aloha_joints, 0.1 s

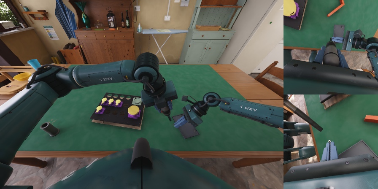R joints 65 65 -89 108 -67 58 -49, 365 -190 67, -17 60 -78, 94 -13 -30, 2. L joints 84 13 -78 113 -101 80 -78, 353 -95 231, 11 -39 -91, 3 -92 40, 35. Torso joints 370. Base. Head 0 44. Camera 112 0 542, 72 0 -70, 0 -100 0
[1.473, 0.231, -1.362, 1.967, -1.755, 1.395, -1.365, 0.32, 1.139, 1.139, -1.552, 1.879, -1.174, 1.019, -0.851, 0.02, 0.370, 0.000, 0.000, 0.000, 0.001, 0.769]

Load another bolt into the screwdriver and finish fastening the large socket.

[1.474, 0.232, -1.361, 1.970, -1.755, 1.395, -1.364, 0.23, 1.087, 1.128, -1.501, 1.845, -1.101, 1.020, -1.161, 0.00, 0.370, 0.000, 0.000, 0.000, 0.001, 0.768]
